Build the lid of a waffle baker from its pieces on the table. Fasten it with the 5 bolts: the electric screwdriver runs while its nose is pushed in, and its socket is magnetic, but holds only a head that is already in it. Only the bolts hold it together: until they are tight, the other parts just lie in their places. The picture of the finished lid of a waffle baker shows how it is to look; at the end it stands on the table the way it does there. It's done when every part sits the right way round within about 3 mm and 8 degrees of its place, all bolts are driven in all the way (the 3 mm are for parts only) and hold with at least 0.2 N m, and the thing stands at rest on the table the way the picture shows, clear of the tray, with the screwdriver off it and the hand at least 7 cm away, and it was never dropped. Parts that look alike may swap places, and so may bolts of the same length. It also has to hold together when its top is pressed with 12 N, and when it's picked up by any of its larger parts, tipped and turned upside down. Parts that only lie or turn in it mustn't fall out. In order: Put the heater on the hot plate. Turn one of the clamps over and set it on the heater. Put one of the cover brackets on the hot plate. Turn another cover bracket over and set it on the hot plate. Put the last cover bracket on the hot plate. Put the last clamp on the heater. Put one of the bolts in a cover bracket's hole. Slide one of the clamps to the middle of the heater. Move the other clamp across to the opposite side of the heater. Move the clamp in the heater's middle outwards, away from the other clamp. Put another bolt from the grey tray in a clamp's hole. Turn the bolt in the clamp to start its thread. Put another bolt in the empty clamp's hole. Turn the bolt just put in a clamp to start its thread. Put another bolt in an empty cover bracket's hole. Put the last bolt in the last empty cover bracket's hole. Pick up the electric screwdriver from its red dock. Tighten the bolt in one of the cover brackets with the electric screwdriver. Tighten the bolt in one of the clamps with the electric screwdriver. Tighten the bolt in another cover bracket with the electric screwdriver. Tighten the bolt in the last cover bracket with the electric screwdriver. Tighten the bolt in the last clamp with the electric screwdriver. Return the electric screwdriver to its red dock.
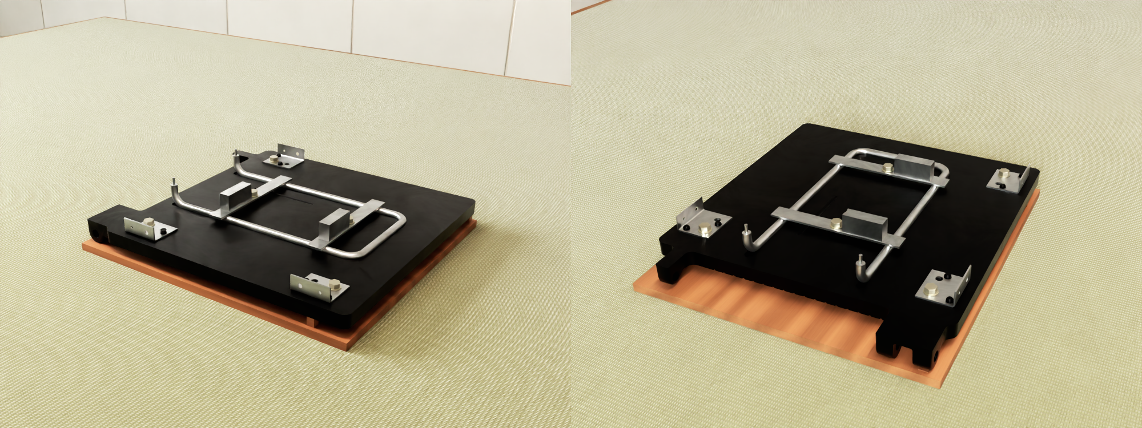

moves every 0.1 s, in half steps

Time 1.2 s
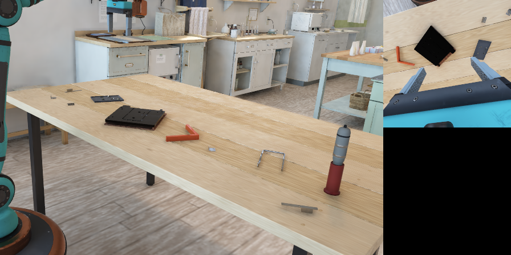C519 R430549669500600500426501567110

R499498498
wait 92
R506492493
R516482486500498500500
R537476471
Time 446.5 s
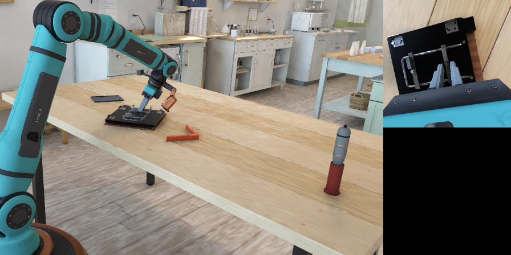C519 R455630665457590506515500599021

hold
hold
R501496498498502491500
R503494497498504479500
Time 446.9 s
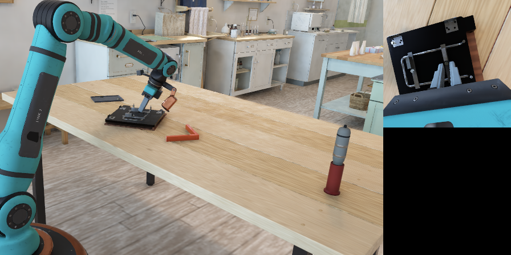C519 R456630665459591506515501599014

R503492497495500465500
R502492499494492455500
R504494501495484453504
R503496503496480455500
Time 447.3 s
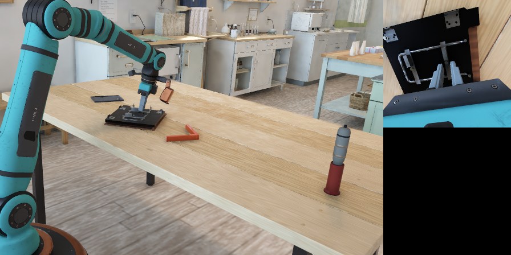C519 R456630665480598502512501599018

R502496501498480464500
R500496500499484473500
R502498499499490483500
hold
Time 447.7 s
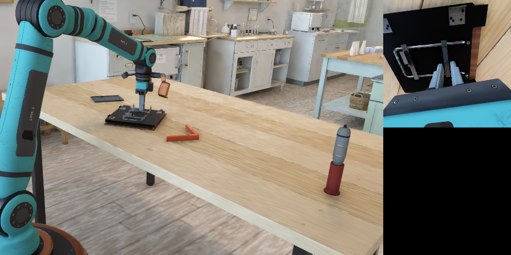C519 R457630665498600499502501600018

R501498498501498496503
hold
R499496498500500500494
R499496498500500500500
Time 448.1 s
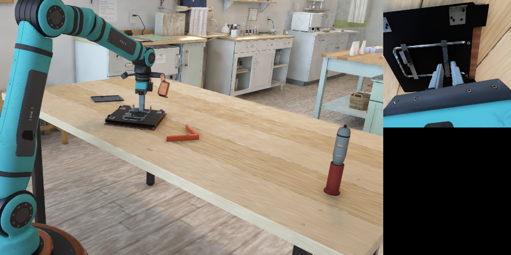C519 R457630665500600499501501600015

hold
hold
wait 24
R499500498
hold
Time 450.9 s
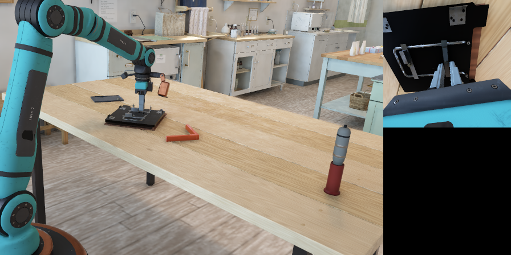C519 R457630665500600499501501600015

hold
R499498498
R499498498500500500492
hold
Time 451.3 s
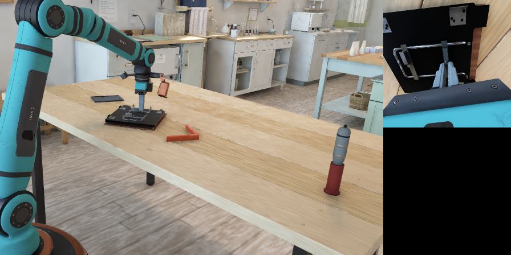C519 R456630665500600499501501600007

hold
R499498498500500500497
hold
hold
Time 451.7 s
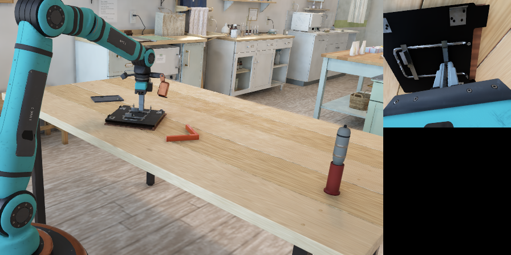C519 R456630665500600499501501600006

hold
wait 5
R499498496500512500500
R499500496500546500500
R498502493500582500500
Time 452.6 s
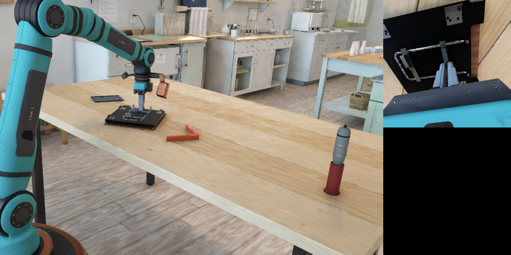C519 R456630665500600500516500599006

R498502493500606500500
R496500493500602500500
R497500495500568500500
R499500498500532500500
